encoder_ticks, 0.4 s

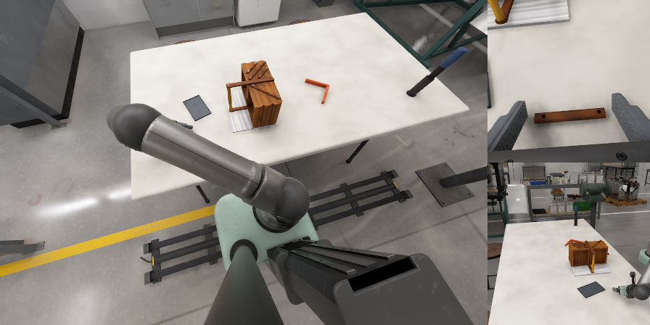R joints -56 61 -17 78 -21 86 -34, 462 255 20, -6 -83 -56, -100 7 0, 93. Torso joints 438. Base. Camera -10 134 666, 39 -11 -91, -28 -96 0
1414,2746,1855,2934,1809,3027,1658,93,438,0,0,2048

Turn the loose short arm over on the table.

1440,2694,1848,2940,1888,3044,1680,93,436,0,0,2048
